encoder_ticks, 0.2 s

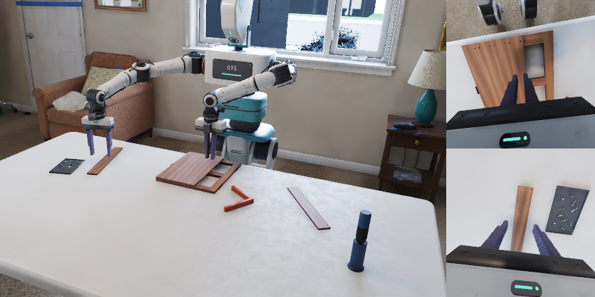R joints 87 35 -105 34 -77 78 -18, 607 -432 60, 0 0 -100, 27 -96 0, 70. L joints 101 13 -116 95 -80 66 -102, 432 27 70, 0 0 -100, -1 100 0, 16. Torso joints 332. Base. Camera 1922 715 767, -86 -36 -37, -40 92 3
3033,2448,854,2438,1168,2940,1845,70,3197,2194,731,3126,1134,2802,885,16,332,0,0,2048

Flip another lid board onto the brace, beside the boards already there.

2998,2434,859,2413,1170,2912,1834,70,3197,2194,731,3126,1134,2802,885,16,332,0,0,2048
